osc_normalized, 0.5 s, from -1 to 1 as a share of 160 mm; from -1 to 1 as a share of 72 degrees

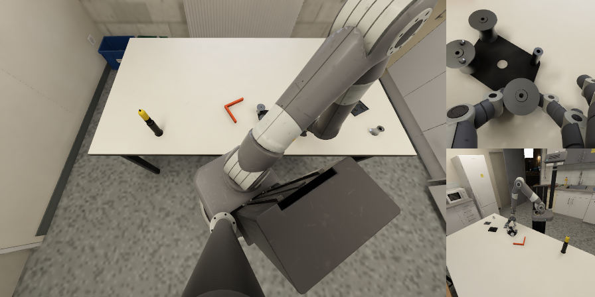R 213 -402 32, 61 -9 -79, -9 -100 4, 26, tips 0 -26 175, 30 94 176, 0 23 178, -30 95 176. Base. Head -30 68. Camera -11 128 764, 32 -19 -93, -50 -87 0

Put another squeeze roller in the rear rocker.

[-0.006, 0.002, -0.013, -0.021, -0.027, -0.001, 0.85, 0.000, 0.000, 0.000, 0.000, 0.000, 0.000, 0.000, 0.000, 0.000, 0.000, 0.000, 0.000, 0.000, 0.000, 0.000, 0.000, 0.000]
